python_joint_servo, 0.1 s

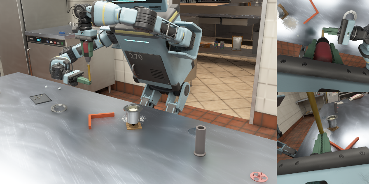R joints 83 49 -66 98 -34 56 -85, 473 -88 166, -18 97 -17, 98 18 0, 2. L joints 143 -2 -90 74 113 -96 77, 471 -77 319, 0 -1 -100, 1 -100 1, 36. Torso joints 380. Base. Camera 1447 1013 630, -74 -58 -34, -61 79 -3
right.servo_j([1.449, 0.853, -1.152, 1.709, -0.596, 0.979, -1.479])
right.gripper.move(0.002)
left.servo_j([2.490, -0.027, -1.570, 1.290, 1.970, -1.674, 1.341])
left.gripper.move(0.036)
torso.move(0.380)
base.move(0.000, 0.000, 0.000)

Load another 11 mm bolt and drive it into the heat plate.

right.servo_j([1.447, 0.853, -1.152, 1.709, -0.595, 0.979, -1.480])
right.gripper.move(0.000)
left.servo_j([2.491, -0.025, -1.568, 1.293, 1.969, -1.671, 1.342])
left.gripper.move(0.026)
